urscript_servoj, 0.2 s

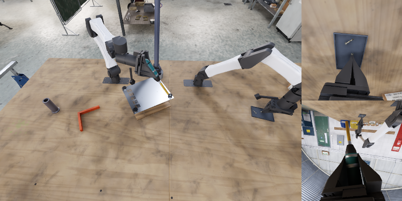R joints 40 -25 130 -6 52 -22, 283 7 262, 20 97 -13, -95 16 -28, 33. L joints -57 46 65 69 90 11, 295 645 16, 0 1 -100, -93 37 0, 0. Camera 806 51 719, -62 -8 -78, -8 100 -4
servoj([0.7016, -0.4411, 2.2741, -0.0980, 0.9137, -0.3856]) # right
rq_move(143) # right
servoj([-0.9922, 0.7963, 1.1309, 1.2095, 1.5741, 0.1987]) # left
rq_move(255) # left

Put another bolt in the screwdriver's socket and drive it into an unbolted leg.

rq_move(177) # right
